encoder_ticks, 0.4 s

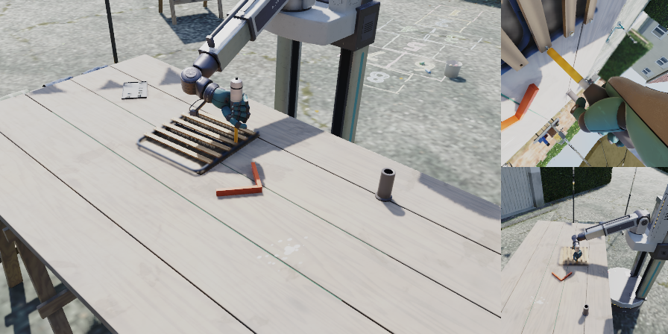R joints -8 69 163 74 -87 151, 633 306 130, 42 90 -14, -89 38 -27, 0, tips 36 65 102, 19 31 73, 5 29 74, -8 26 69, -21 27 70. Torso joints 691. Base. Camera 1573 1208 853, -61 -56 -56, -68 73 1
1952,2834,163,2889,1059,3771,0,36,65,102,19,31,73,5,29,74,-8,26,69,-21,27,70,691,0,0,2048

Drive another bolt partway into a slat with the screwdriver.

1952,2835,161,2895,1058,3770,0,34,69,100,21,32,65,5,29,73,-9,29,52,-18,28,47,691,0,0,2048
